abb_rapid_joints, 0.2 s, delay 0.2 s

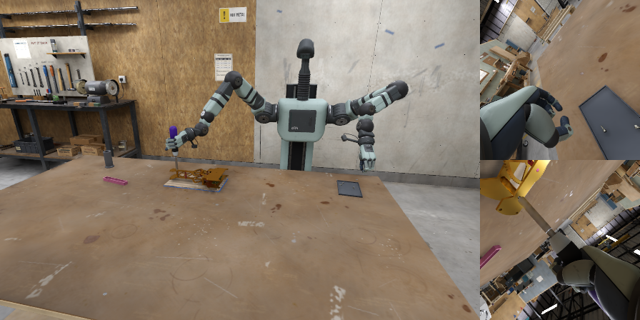R joints 142 27 -38 101 -8 46 -91, 496 -652 181, 20 -97 -14, 97 22 -12, 0, tips 30 53 86, 17 30 59, 4 29 59, -8 26 55. L joints 138 47 42 123 53 14 -20, 493 240 97, 0 0 -100, -100 -4 0, 5, tips 14 -27 91, 15 -52 92, 6 -37 63, -8 -34 55. Torso joints 598. Base. Camera 1588 -125 526, -93 -14 -34, -15 99 0
T_ROB_R: MoveAbsJ [142.2,26.8,-38.5,101.5,-7.8,45.9,-91.1], vmax, fine, tool0;
T_ROB_R: g_MoveTo 0.0;
T_ROB_R: Set_thumb [29.8,53.4,86.4];
T_ROB_R: Set_index [16.7,30.1,59.1];
T_ROB_R: Set_middle [4.4,29.3,58.5];
T_ROB_R: Set_ring [-7.7,26.3,54.6];
T_ROB_L: MoveAbsJ [138.1,46.9,41.8,122.9,52.5,14.2,-20.3], vmax, fine, tool0;
T_ROB_L: g_MoveTo 5.4;
T_ROB_L: Set_thumb [14.5,-26.7,90.7];
T_ROB_L: Set_index [15.0,-52.4,91.5];
T_ROB_L: Set_middle [5.6,-37.0,62.6];
T_ROB_L: Set_ring [-8.4,-33.7,55.1];
Set_torso [598.1];
Set_base [0.0,0.0,0.0];

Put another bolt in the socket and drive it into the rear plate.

T_ROB_R: MoveAbsJ [141.5,27.1,-38.3,101.6,-7.8,46.8,-91.2], vmax, fine, tool0;
T_ROB_R: Set_thumb [29.3,55.3,85.1];
T_ROB_R: Set_index [18.4,38.1,48.0];
T_ROB_R: Set_middle [4.5,37.2,47.9];
T_ROB_R: Set_ring [-7.7,35.3,43.7];
T_ROB_L: MoveAbsJ [138.0,46.8,41.9,122.7,52.5,14.1,-20.2], vmax, fine, tool0;
T_ROB_L: g_MoveTo 5.6;
T_ROB_L: Set_thumb [14.5,-26.5,90.7];
T_ROB_L: Set_index [15.0,-52.8,91.5];
T_ROB_L: Set_middle [5.6,-37.0,62.7];
T_ROB_L: Set_ring [-8.4,-33.8,54.7];
